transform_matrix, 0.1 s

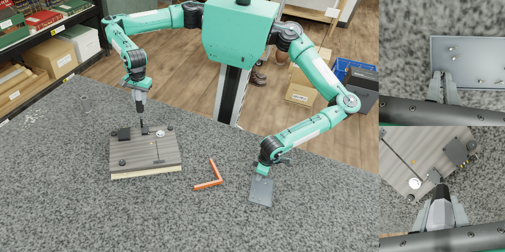R 575 -269 997, 0 0 -100, 9 -100 0, 32. L 571 326 775, -1 -2 -100, 100 -4 0, 6. Base. Camera 1359 272 1751, -67 -25 -69, -40 91 6
right matrix: 0.996 0.086 -0.001 0.575 0.086 -0.996 0.002 -0.269 -0.001 -0.002 -1.000 0.997; gripper: 0.032
left matrix: 0.037 0.999 -0.006 0.571 0.999 -0.038 -0.023 0.326 -0.023 -0.005 -1.000 0.775; gripper: 0.006
base: 0.000 0.000 0.000

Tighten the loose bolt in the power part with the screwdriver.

right matrix: 0.996 0.085 -0.002 0.575 0.085 -0.996 0.002 -0.269 -0.001 -0.002 -1.000 0.992; gripper: 0.022
left matrix: 0.038 0.999 -0.006 0.570 0.999 -0.038 -0.023 0.326 -0.023 -0.005 -1.000 0.775; gripper: 0.008
